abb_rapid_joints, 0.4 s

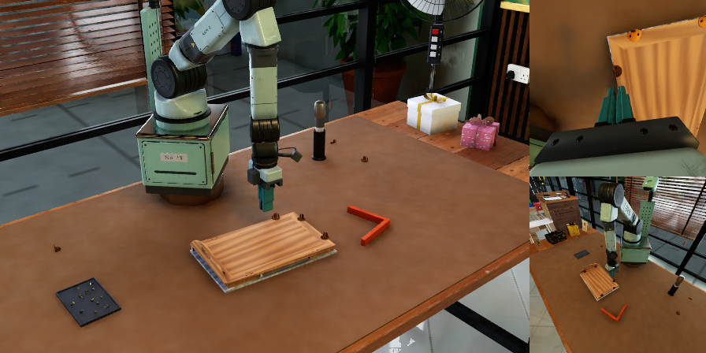R joints 34 43 3 139 -137 3 -114, 259 -188 72, 0 0 -100, 63 -78 0, 6. Camera 485 -1601 875, -14 88 -45, 99 15 -2
MoveAbsJ [34.3,43.5,3.0,138.7,-136.7,2.8,-114.4], vmax, fine, tool0;
g_MoveTo 5.5;

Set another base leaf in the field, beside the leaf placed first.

MoveAbsJ [22.2,41.2,-7.2,134.2,-134.7,-6.9,-111.8], vmax, fine, tool0;
g_MoveTo 7.8;
